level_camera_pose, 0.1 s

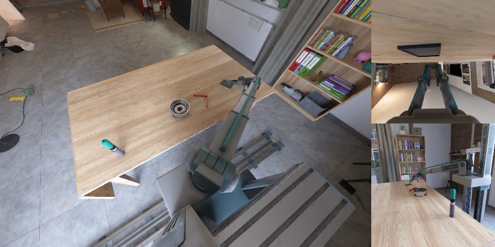R 416 792 937, -67 50 55, -63 0 -78, 10. Base. Camera 844, 0 85 52, 100 0 0
R604698484433550555437500422010 B500500500

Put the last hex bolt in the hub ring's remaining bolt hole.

R593690478438560551438501422000
